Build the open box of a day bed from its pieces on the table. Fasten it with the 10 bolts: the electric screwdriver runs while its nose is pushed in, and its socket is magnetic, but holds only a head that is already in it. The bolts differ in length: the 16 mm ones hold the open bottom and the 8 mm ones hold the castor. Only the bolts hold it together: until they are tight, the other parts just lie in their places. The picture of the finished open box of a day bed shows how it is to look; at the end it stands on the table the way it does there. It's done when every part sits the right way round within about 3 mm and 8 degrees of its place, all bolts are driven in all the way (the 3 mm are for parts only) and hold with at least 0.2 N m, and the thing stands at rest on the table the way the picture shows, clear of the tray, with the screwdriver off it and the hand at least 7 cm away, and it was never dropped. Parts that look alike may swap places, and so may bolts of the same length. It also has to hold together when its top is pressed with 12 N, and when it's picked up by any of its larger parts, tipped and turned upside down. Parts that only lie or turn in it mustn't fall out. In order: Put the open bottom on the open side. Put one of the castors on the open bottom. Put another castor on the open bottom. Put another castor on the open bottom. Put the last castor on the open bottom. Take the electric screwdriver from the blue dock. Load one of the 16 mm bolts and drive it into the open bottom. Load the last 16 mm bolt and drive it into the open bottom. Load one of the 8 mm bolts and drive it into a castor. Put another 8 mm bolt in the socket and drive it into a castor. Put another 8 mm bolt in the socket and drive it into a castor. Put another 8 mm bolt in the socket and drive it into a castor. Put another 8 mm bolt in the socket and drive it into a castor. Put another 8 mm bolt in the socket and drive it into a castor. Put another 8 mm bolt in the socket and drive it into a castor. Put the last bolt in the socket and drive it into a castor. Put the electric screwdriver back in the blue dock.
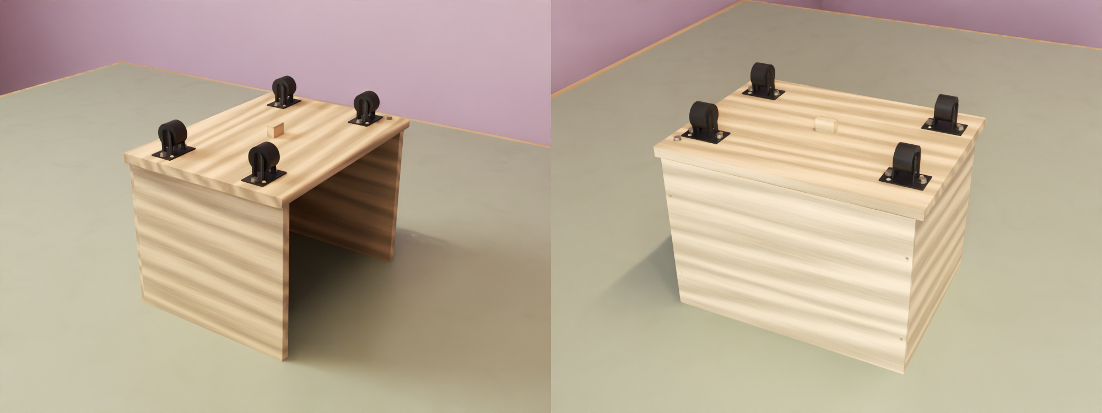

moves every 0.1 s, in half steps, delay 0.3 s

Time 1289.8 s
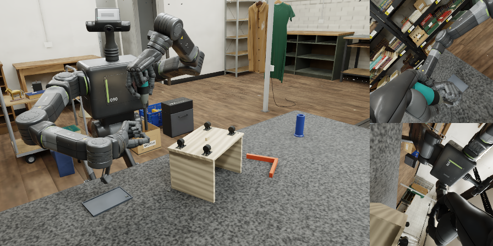C521 R466596473586519547454492588000t517540606i519551607m507544567r490541559l478540554e372583469 L470564471500600497588502548028t515480624i524437625m506437625r489457556l478458551e505547546

R490544492484498493500t500495501i499508501m500500507r500497504l501498504e498504500 L580478564500508500500
R490550492469498489500t500494501r500498504 L582486565500508500500
R496542493452496480500i499505501l501499503 L569486560500506500500
R502538498439494475500 L551492546500506500500
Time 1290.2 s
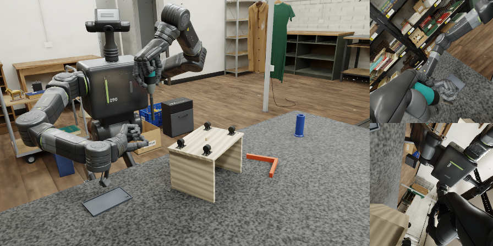C521 R464600472586519546454494589000t517540605i519552607m507542570r490541561l478540555e372584469 L477558477500600496589502546028t515480624i524437625m506437625r489457556l478458551e508544549

R508530498434490472500r500501501l500500501 L527492527
R509526496432486470500l500500501
R509526496432480470500r500501501
R511524495432476470500
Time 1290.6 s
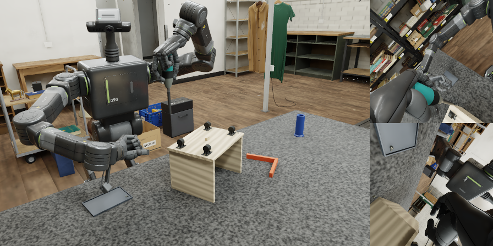C521 R464609471588522542453529583001t517535606i518558608m507544574r490539565l479539559e370583469 L490556486500600496591502542028t515480624i524437625m506437625r489457556l478458551e518546557

R512524497434472472500
R512522497437470473500e500484500 L501496504t501475493
R512522497438468473500
R512522497438464473500
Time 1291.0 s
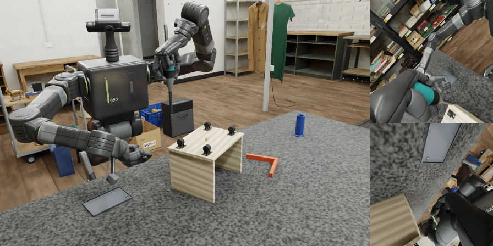C521 R465615471587523544453570554001t517535606i518559608m507544574r491540566l479539560e368580468 L490556486500600496591502541028t515480624i524437625m506437625r489457556l478458551e518546557

R512524497439460475500
R513522495439458475500
R515520495439454477500
R514520497440452479500
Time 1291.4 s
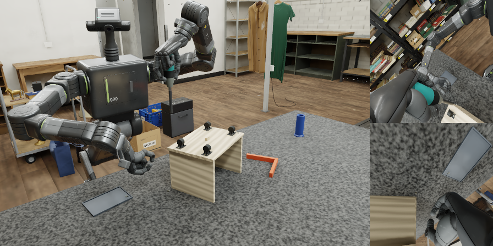C521 R467620471580528553461592511001t517535606i518559608m507544574r491540566l479539560e367578468 L490556487500600496591502541028t515480624i524437625m506437625r489457556l478458551e518545557

R514516497442450478500
R512516497442450480500
R512518497445448482500e506494499
R512518499445448484500
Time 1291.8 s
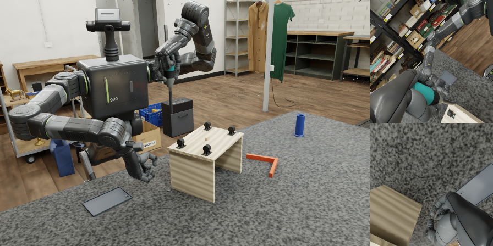C521 R468626470567540563480591464001t517535606i518559608m507544574r491540566l479539560e368578468 L490556486500600496591502541028t515480624i524437625m506437625r489457556l478458551e518545557

R512516499447448483500
R513516501447446485500
R513518503448446487500
R515518503448446487500
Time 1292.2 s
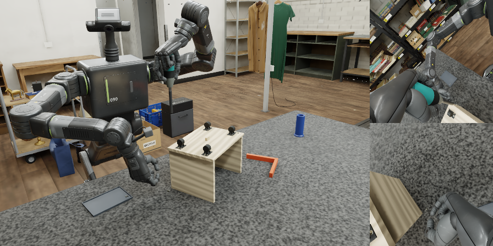C521 R469631469550556566509572431001t517535606i518559608m507544574r491540566l479539560e369577468 L490556486500600496591502541028t515480624i524437625m506437625r489457556l478458551e518546557

R515518503448446487500
R513518501448444489500
R511518504449442491500
R509518504451444491500
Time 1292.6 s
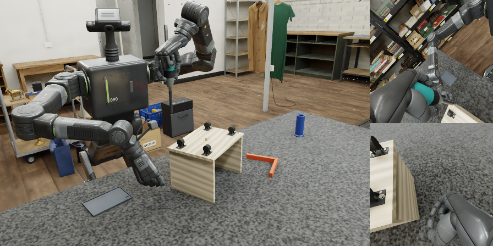C521 R471636467533575558542544421001t517535606i518559608m507544574r491540566l479539560e370578468 L490556487500600496591502541028t515480624i524437625m506437625r489457556l478458551e518546557

R509520504455448492500
R507524503461456492500
R505526503472470496500
R500528502485484497500
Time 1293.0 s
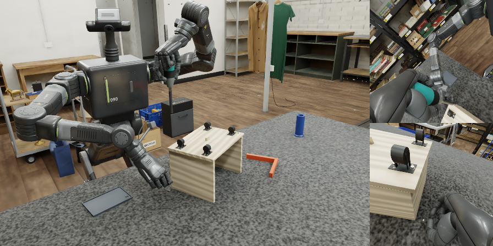C521 R473640466519590540573515433001t517535606i518559608m507544574r491540566l479539560e370579468 L490556487500600496591502541028t515480624i524437625m506437625r489457556l478458551e518546557

R500520502
R500514502
hold
hold
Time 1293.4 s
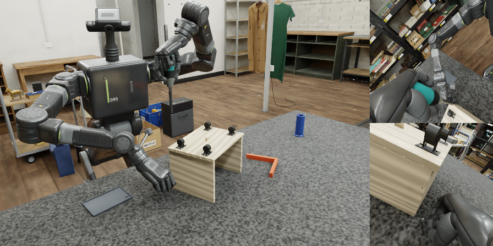C521 R474646465515595528584503446001t517535606i518559608m507544574r491540566l479539560e371581468 L490556487500600496591502541028t515480624i524437625m506437625r489457556l478458551e518546557

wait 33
R500498502
R503500505498498500500
R507504511
R510508518500496500500
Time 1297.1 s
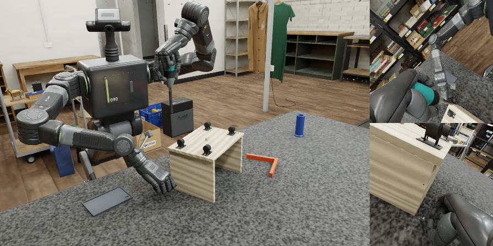C521 R474647465515595528584503446001t517535606i518559608m507544574r491540566l479539560e371582469 L490556487500600496591502541028t515480624i524437625m506437625r489457556l478458551e518546557

R511510520500496500500
R510510518500496500500
R507510515
R505510511500498500500e508502500
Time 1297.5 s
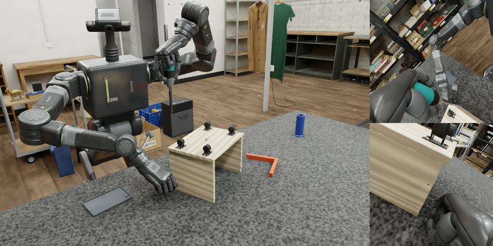C521 R475649467514595528585503448001t517535606i518559608m507544574r491540566l479539560e372583469 L490556487500600496591502541028t515480624i524437625m506437625r489457556l478458551e518546557

R502510508
R501510504
R500508502
R500506502
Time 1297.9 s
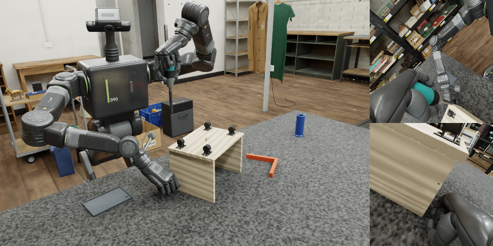C521 R477651469514595529586503449001t517535606i518559608m507544574r491540566l479539560e374584469 L490556487500600496591502541028t515480624i524437625m506437625r489457556l478458551e518546557

hold
hold
hold
hold
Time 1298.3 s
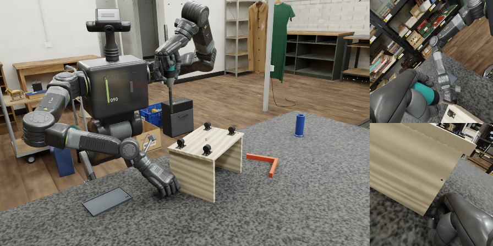C521 R477653469514595529586503449001t517535606i518559608m507544574r491540566l479539560e375585469 L490556487500600496591502541028t515480624i524437625m506437625r489457556l478458551e518546557

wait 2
R498498500
hold
R498500500
Rt500505500i501495500 Lt502475493
hold
Ri501495500
Ri500496500 Lt501475493
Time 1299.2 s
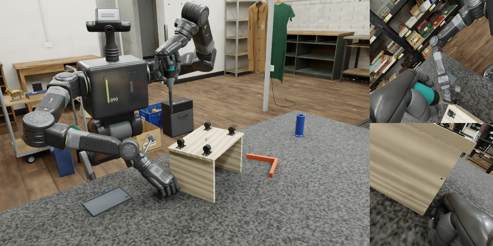C521 R477653469514595529586503449001t518535606i518558608m507544574r491540566l479539560e375585469 L490556487500600496591502541028t515480624i524437625m506437625r489457556l478458551e518546557

R500500502t500498500i500499500
Rt500501498i500498498m500500499r499500499l500501499
Rm500500497r500500497l500500497
Rt500503499i500498499r500500497
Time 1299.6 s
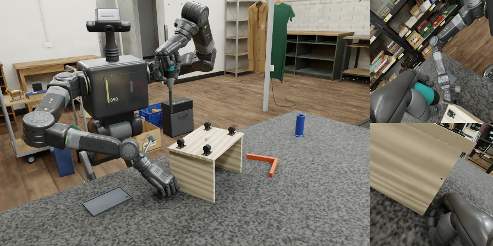C521 R477653469514595528586503449000t518539607i519553608m507544574r491540566l479539560e375585469 L490556487500600496591502541028t515480624i524437625m506437625r489457556l478458551e518546557

R498498502m500500497r500500497l500500497
Rm500500497r500500497
Rm500500497l500501498
Rm500500497r500501498e495520505
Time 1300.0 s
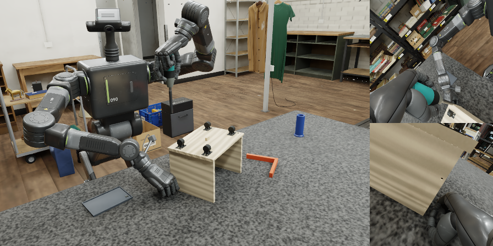C521 R477653469514595528586503449000t518539605i519552607m507544571r490540563l479539557e375585469 L490556487500600496591502541028t515480624i524437625m506437625r489457556l478458551e518546557

R498496502l500501498 Lm500510495
R498492500i500497499r500501498
R500488500m500500499
R499482496 Lm499510496
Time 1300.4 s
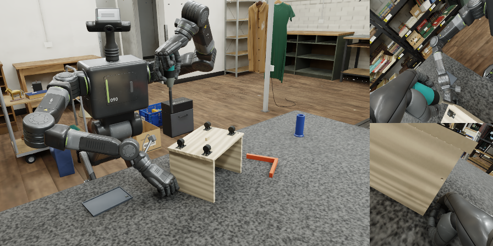C521 R477653469514595528586503449000t517539606i519552607m507544567r490541560l479540555e375586470 L490556487500600496591502541028t515480624i524437625m506437625r489457556l478458551e518546557

R494478493
R491478488
R489482486
hold
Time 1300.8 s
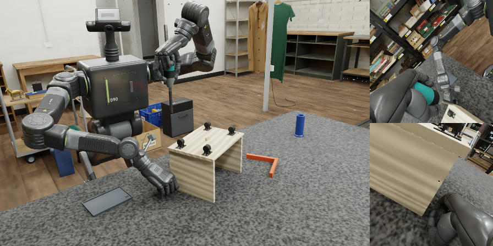C521 R477651468514595529586503449000t517539606i519552608m507544566r490541559l478540553e374587470 L490556486500600496591502541028t515480624i524437625m506437625r489457556l478458551e518546557

hold
hold
hold
hold
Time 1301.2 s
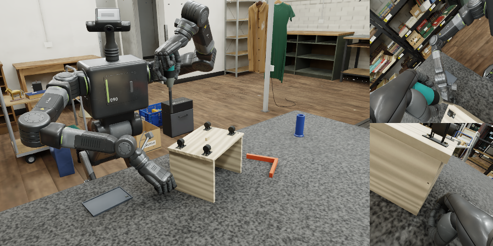C521 R475649466514595528586503449000t517539606i519552608m507544566r490541559l478540553e372585469 L490556486500600496591502541028t515480624i524437625m506437625r489457556l478458551e518546557

hold
hold
hold
hold
hold
hold
hold
hold
hold
hold
Rt500503499
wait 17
Lt500475493
hold
hold
R498496500 Lt501475493
R493496495
R483494489
R467494483
R453492476
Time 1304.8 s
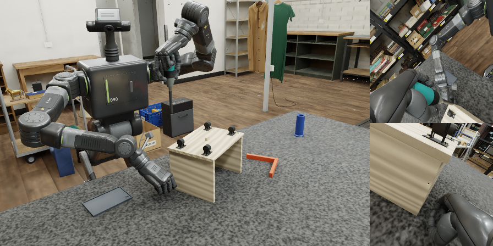C521 R475649466514595529586503449000t517539606i519552608m507544566r490541559l478540553e372585469 L490556487500600496591502541028t515480624i524437625m506437625r489457556l478458551e518546557

R443492474498502500500
R439492475498506500500
R436496480498510500500
R436498482498512500500
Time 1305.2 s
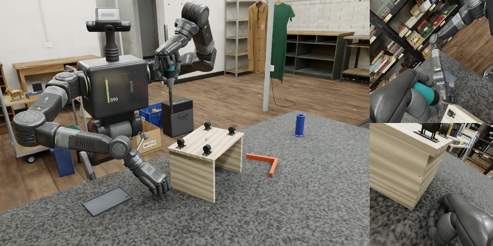C521 R470648463514595528586503449000t517539606i519552608m507544566r490541559l478540553e367584469 L490556487500600496591502541028t515480624i524437625m506437625r489457556l478458551e518546557

R437500486497512503500
R435500484497514503500
R433500484497514503500
R433498484498514502500
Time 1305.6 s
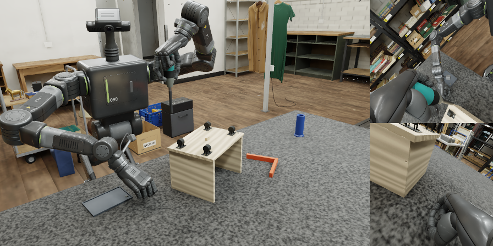C521 R458648458515595526583502444000t517539606i519552608m507544566r490541559l478540553e356582470 L490556486500600496591502541028t515480624i524437625m506437625r489457556l478458551e518546557

R433496486498512502500
R434496490497512503500 Lm500510496
R434496497495514503500
R433496505495514505500
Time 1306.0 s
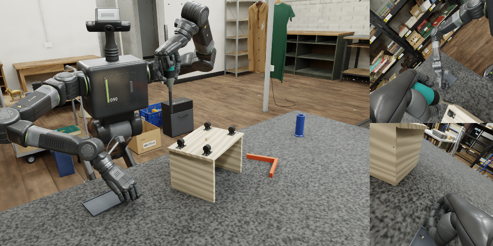C521 R445648455516596523578502437000t517539606i519552608m507544566r490541559l478540553e345581473 L490556486500600496591502541028t515480624i524437625m506437625r489457556l478458551e518546557

R437496510497514505500
R441496513497512505500
R451498511497510503500
R463504508497506503500
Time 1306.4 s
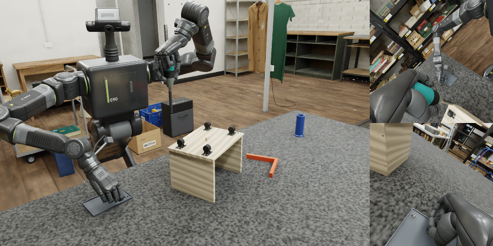C521 R432648453516597519572502430000t517539606i519552608m507544566r490541559l478540553e334580477 L490556486500600496591502541028t515480624i524437625m507437625r489457556l478458551e518546557

R479510505
R491514504
R498516502
R501516504
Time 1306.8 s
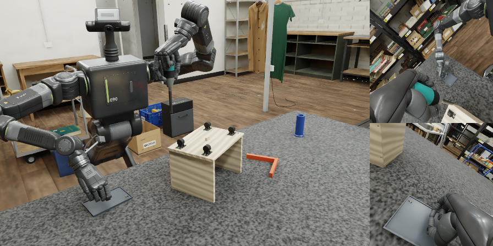C521 R422648455515598516567502425000t517539606i519552608m507544566r490541559l478540553e326579481 L490556487500600496591502541028t515480624i524437625m507437625r489457556l478458551e518546557

R501510504
R500506502
Re505494497
hold
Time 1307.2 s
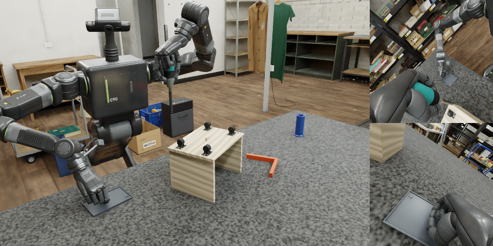C521 R421651455515598516567502425000t517539606i519552608m507544566r490541559l478540553e326580481 L490556486500600496591502541028t515480624i524437625m507437625r489457556l478458551e518546557

R500496502
hold
hold
hold
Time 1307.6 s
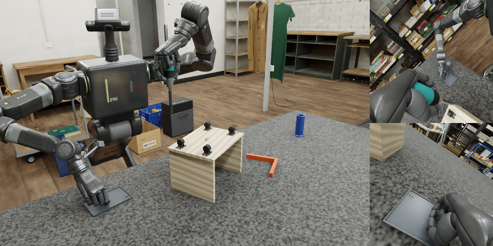C521 R421652455515598516567502425000t517539606i519552608m507544566r490541559l478540553e326579481 L490556486500600496591502541028t515480624i524437625m507437625r489457556l478458551e518545557

R500494502t500501499i500499499
R501490504t500499500i500501500
R498482502497502505500
R496474499492502510500t500498500i500502500
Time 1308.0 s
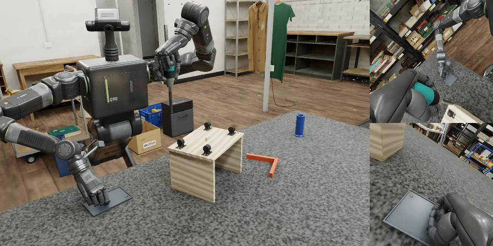C521 R421652455515598516567502425000t517539606i519552608m507544566r490541559l478540553e326579481 L490556486500600496591502541028t515480624i524437625m507437625r489457556l478458551e518546557

R492470494486500518500t500496500i499505500m500500501r500500501l500500501 Li498513495
R488472492480500521500t500496500i499506500m500500502r500499504l500500502
R490482494484500518500r500499504l500500503
Rm500500502r500499504l500500503
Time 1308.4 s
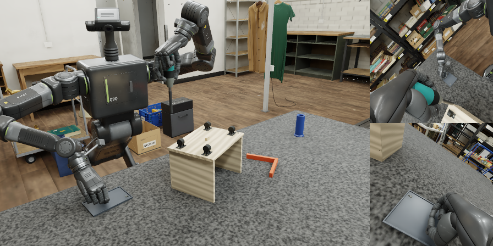C521 R420650455512598514566502425000t517538606i519553608m507544566r490541559l478540553e326578481 L490556486500600496591502541028t515480624i524437625m507437625r489457556l478458551e518545557

R498496500m500500502
Rr500500503l501499503
Rm499500502
Rm499500502 Lt502475493
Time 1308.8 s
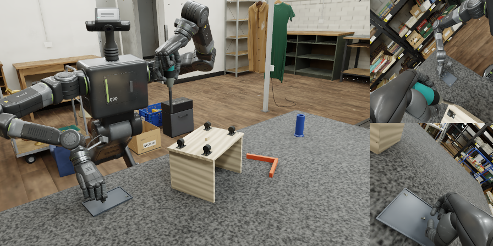C521 R418646453501600504566502425002t517535606i518559608m507544568r491540563l478540556e328577480 L490556486500600496591502541028t515480624i524438625m507437625r489457556l478458551e518545557

Rm500500502
Rm500500502
Rm500500502
Rm500500502 Li497512496
Rm500500502
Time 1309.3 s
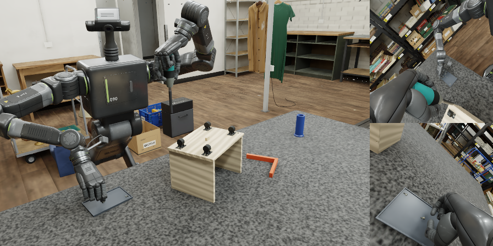C521 R418646453501600504566502425002t517534606i518559608m506543572r491540566l479539559e328577480 L490556486500600496591502541028t515480624i524437625m507437625r489457556l478458551e518545557

hold
hold
Lt501475493
hold
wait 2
